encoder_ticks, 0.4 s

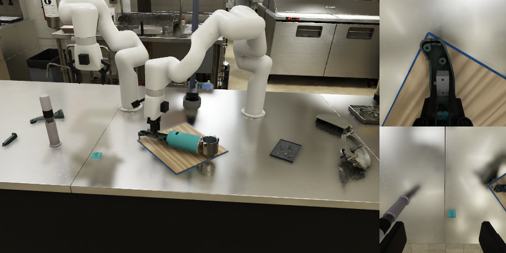R joints 49 -51 -45 138 -34 84 -159, 365 -400 261, 0 0 -100, 0 100 0, 89. L joints 35 32 22 102 -14 48 -47, 398 -140 81, -1 -3 -100, -94 33 0, 14. Camera 1468 48 674, -88 -3 -48, -5 100 3
2606,1467,1531,3623,1662,3001,234,89,2443,2410,2300,3203,1894,2599,1515,14

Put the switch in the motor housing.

2606,1467,1531,3623,1662,3002,234,89,2443,2413,2298,3208,1892,2591,1516,0
